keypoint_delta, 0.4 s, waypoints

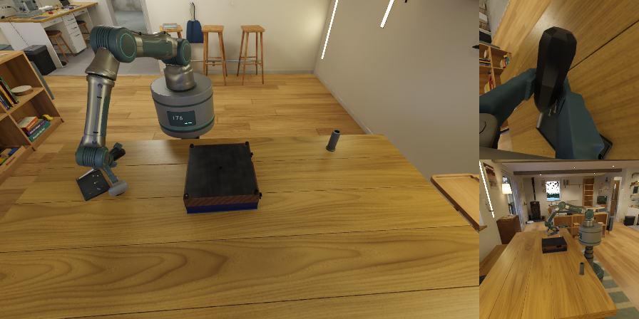R -543 663 703, -28 73 63, 54 66 -52, 31. Base. Camera 1467, 1 67 75, 100 -2 0

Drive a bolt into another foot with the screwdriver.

R501496500517519485484479517 B500500500
